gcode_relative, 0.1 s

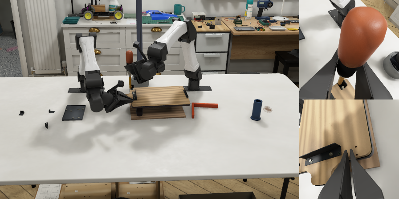R 390 -52 98, -30 81 -50, 91 10 -39, 5. L 239 -61 211, -58 -69 -43, -77 63 2, 30. Camera 1876 -40 835, -90 5 -44, 5 100 0

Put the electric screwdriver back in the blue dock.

T1 G91 G1 X0.0 Y0.0 Z0.0 A0.0 B0.0 C0.0 S4.8
T2 G91 G1 X-3.4 Y2.7 Z12.0 A-1.3 B-1.6 C0.0 S18.3
